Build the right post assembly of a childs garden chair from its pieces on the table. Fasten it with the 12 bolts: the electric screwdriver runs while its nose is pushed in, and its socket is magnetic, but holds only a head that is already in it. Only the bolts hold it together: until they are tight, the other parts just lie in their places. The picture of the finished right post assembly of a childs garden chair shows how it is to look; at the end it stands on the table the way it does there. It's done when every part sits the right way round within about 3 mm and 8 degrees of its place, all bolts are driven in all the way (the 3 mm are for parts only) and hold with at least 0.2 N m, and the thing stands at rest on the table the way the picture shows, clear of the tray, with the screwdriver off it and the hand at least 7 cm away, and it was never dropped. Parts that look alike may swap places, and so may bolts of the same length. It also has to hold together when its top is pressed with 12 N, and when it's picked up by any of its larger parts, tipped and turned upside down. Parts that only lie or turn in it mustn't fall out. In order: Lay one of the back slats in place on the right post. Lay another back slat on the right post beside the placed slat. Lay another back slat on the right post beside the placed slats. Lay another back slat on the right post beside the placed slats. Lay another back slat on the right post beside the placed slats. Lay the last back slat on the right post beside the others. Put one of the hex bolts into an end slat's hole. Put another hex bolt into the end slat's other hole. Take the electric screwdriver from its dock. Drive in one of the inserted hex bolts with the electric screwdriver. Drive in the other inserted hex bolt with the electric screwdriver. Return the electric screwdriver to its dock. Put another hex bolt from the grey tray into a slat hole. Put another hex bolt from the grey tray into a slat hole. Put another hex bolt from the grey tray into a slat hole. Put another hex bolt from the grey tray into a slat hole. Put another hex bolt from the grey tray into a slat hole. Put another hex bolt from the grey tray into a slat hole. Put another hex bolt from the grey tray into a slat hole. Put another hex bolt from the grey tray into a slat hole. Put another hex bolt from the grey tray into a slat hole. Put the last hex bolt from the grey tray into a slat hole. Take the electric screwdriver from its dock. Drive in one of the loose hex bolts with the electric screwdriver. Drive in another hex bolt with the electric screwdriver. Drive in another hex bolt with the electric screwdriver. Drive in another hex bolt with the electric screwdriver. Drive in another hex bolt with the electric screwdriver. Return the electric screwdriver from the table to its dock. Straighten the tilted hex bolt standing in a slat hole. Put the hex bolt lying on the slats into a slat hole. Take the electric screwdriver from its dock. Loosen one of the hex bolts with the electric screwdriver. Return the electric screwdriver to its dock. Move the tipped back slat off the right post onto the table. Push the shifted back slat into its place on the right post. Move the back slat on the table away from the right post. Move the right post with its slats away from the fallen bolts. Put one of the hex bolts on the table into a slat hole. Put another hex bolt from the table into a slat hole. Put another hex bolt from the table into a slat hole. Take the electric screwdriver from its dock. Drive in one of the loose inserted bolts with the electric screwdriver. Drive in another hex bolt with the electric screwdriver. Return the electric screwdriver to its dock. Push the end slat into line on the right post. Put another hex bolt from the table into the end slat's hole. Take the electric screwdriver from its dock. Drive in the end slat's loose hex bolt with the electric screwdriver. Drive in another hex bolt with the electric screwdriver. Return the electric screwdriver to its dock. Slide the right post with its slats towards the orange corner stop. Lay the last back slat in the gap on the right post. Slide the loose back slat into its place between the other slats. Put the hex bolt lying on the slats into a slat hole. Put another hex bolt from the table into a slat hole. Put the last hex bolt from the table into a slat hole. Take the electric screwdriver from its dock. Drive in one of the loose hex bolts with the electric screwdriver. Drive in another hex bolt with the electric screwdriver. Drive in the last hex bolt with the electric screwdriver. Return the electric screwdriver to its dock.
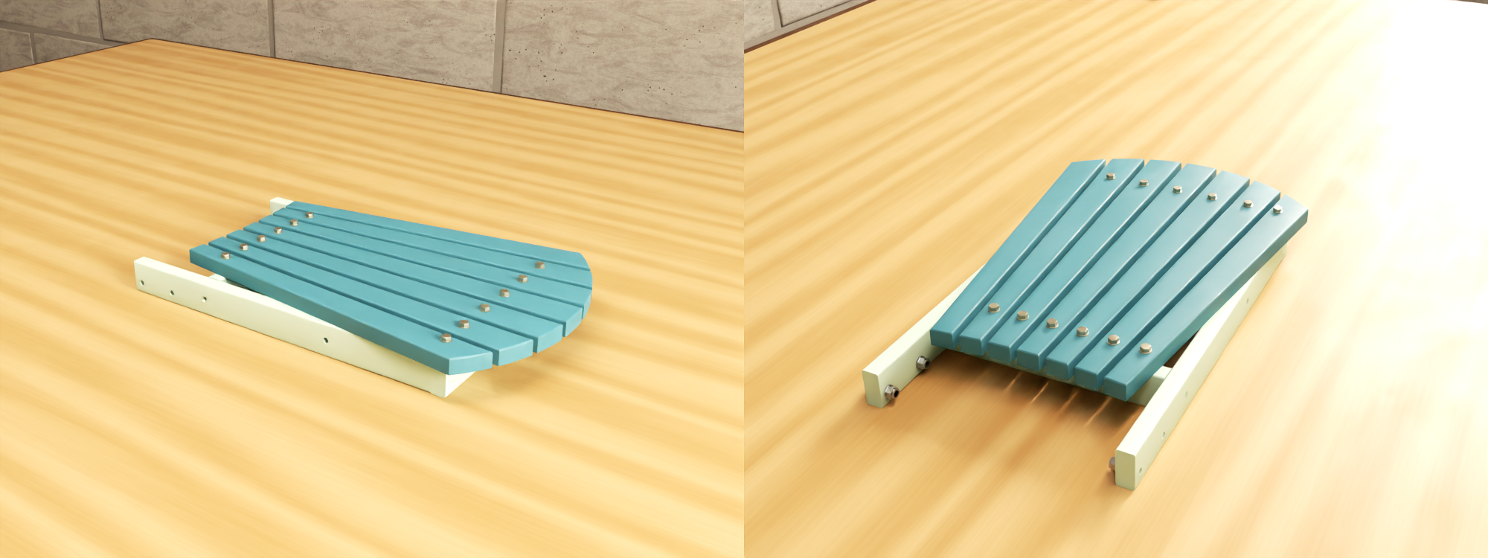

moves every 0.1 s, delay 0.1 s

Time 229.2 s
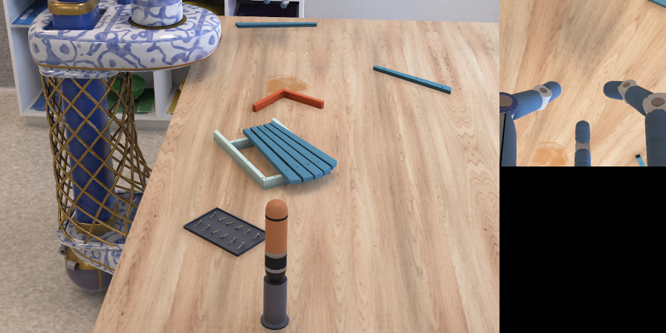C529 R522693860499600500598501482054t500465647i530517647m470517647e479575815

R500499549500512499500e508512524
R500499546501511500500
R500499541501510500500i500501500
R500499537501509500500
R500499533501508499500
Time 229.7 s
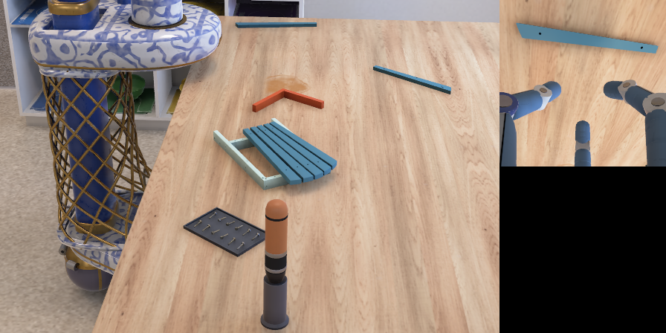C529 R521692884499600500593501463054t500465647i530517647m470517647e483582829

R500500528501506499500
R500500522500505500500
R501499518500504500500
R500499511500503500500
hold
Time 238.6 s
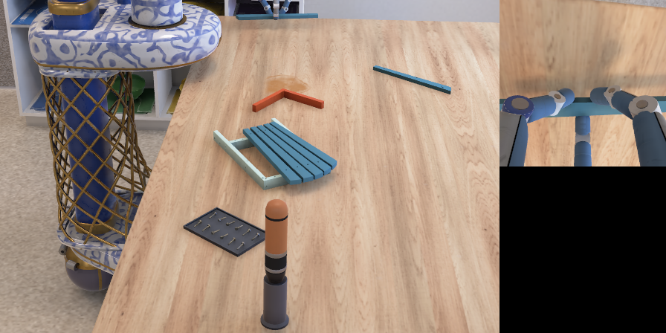C529 R521712892500600499587500451024t500481646i517508646m481511647e487595842

R506472460i497500499
R507482453500499501500m506496498e498479466
R507491449
R508495448i496501499
R507497448499499500500
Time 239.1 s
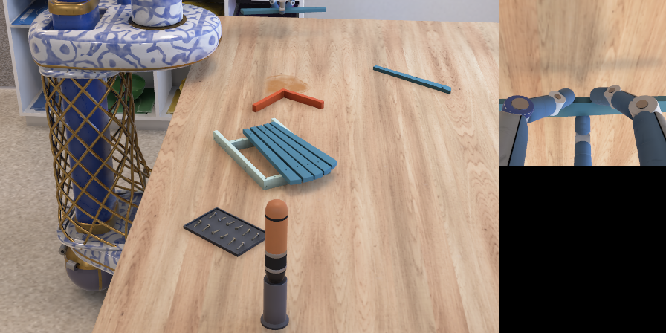C529 R526703868500600500588500452024t500481646i517508646m481511647e486584826

R507499447
R508500447i497500499
R508499447500499501500
R507499447
R505498446
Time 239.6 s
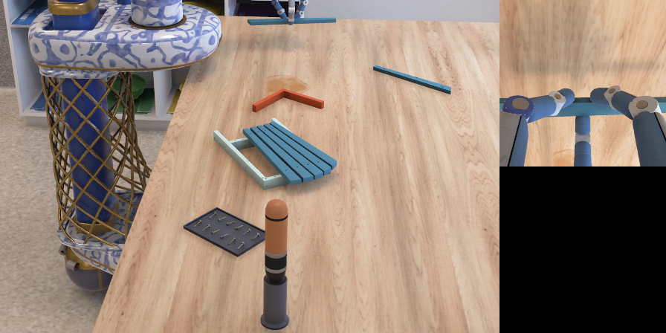C529 R531703844499600500588500453024t500481646i517509646m481511647e486580814

R503498447499499500500
R501498447e496495471
R499499446500499500500
R497499445i497501499
R494499446500499500500
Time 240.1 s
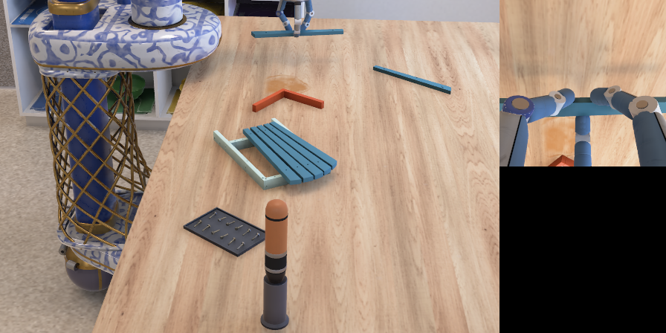C529 R533702813500600500589500455024t500481646i517509646m481511647e484576796

R492499447
R492499447
R492499447499499500500
R492499447
R493499447500499500500
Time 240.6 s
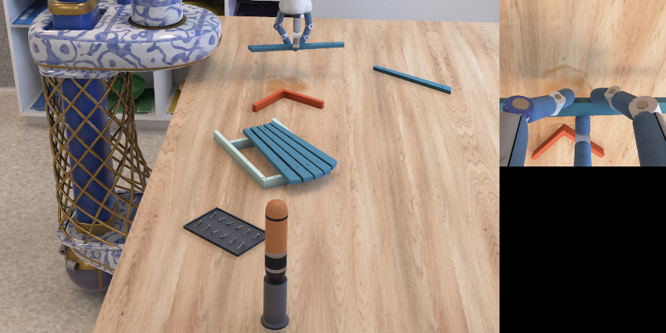C529 R531702788500600500590500456024t500481646i516509645m481511647e481575786

R493499448
R492499449500499501500
R491499451
R493499454499499500500
R494500458
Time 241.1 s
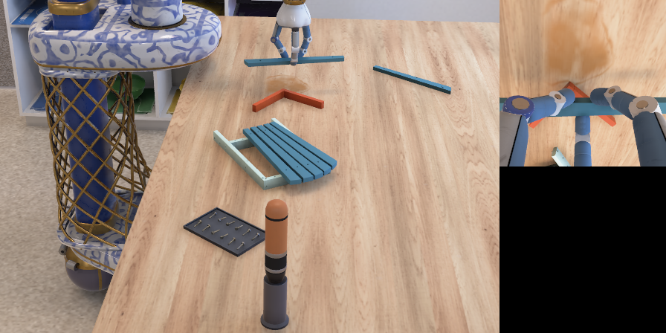C529 R528702758499600501591501458024t500481646i516509645m481511647e477577771

R494500462
R495499467t500502500m507496497
R496499471
R497499476500499500500
R497500480
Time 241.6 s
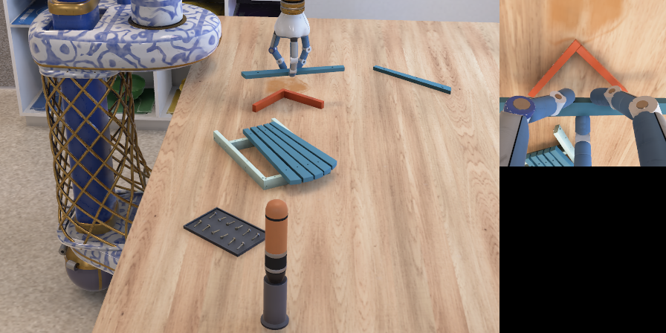C529 R527701743499600501591501458023t500481646i516509645m481511647e476579765

R498500485
hold
Ri497502500
R500500500499500500500
hold
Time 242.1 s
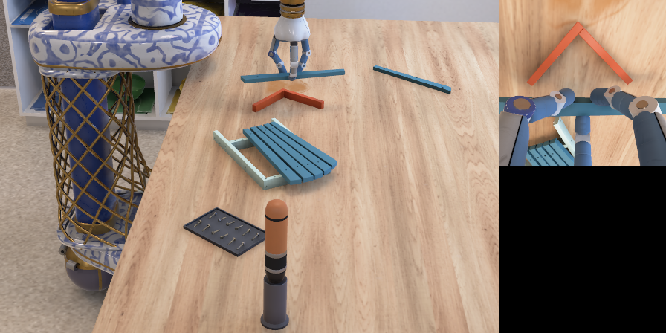C529 R526701738499600501591501459024t500481646i516509646m481511647e475580762

Ri497501499
hold
hold
hold
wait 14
R499502500
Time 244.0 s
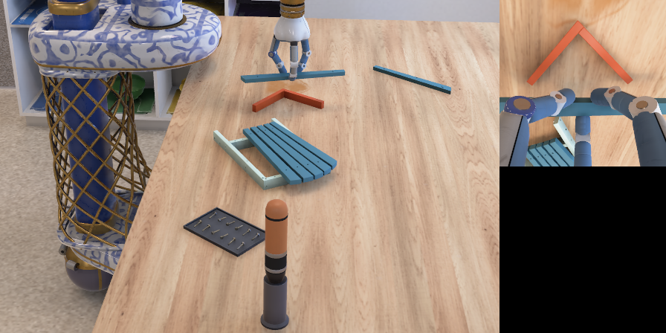C529 R526702738500600500591500459023t500482646i516509646m481511647e475580762

R499509500
R500517500
R500523501
R500524500
R499522500e508512489
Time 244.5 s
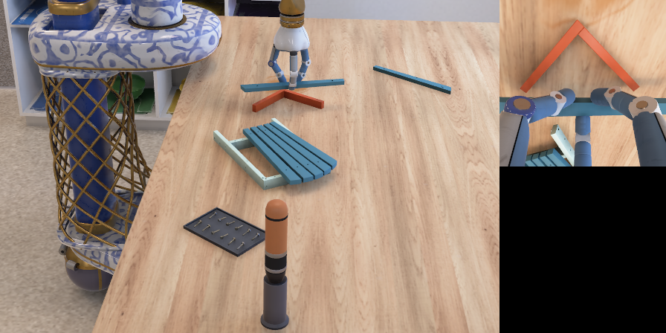C529 R526711738499600500591501459023t500482646i516509646m481511647e480584759

R499518500
R499515500
R500512501
R500509500
R499507500t500501499i499501499m504498498
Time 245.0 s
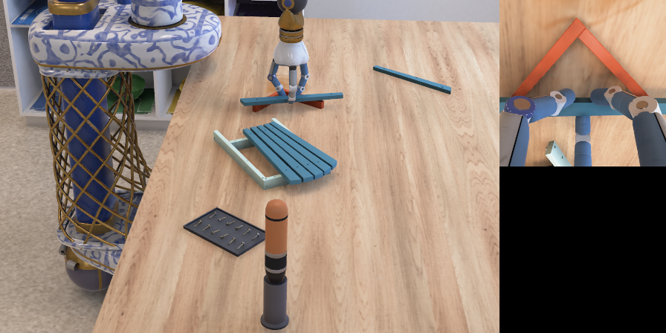C529 R526718738499600500591501459023t500482646i516509646m481511647e483588756

R499503501t500501500i499500500m501500500
Rt500499500i501500500m499500500
R500501501t500498500i501501500m499500500
Rt500497500i502502500m498500500
Rt500496500i503502500m498501500
